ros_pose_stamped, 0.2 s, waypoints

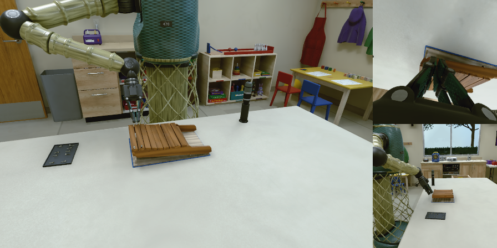R 547 -141 90, 49 11 -86, -19 98 1, 6. Base. Camera 1463 4 517, -89 8 -45, 8 100 2
pose: {position: {x: 0.5467, y: -0.1411, z: 0.0901}, orientation: {x: -0.093, y: 0.961, z: 0.030, w: 0.259}}
gripper: {position: 0.0060}
base: {forward: 0.0000, left: 0.0000, turn_left: 0.000}

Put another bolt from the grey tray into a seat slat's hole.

pose: {position: {x: 0.5469, y: -0.1415, z: 0.0888}, orientation: {x: -0.094, y: 0.961, z: 0.031, w: 0.260}}
gripper: {position: 0.0000}
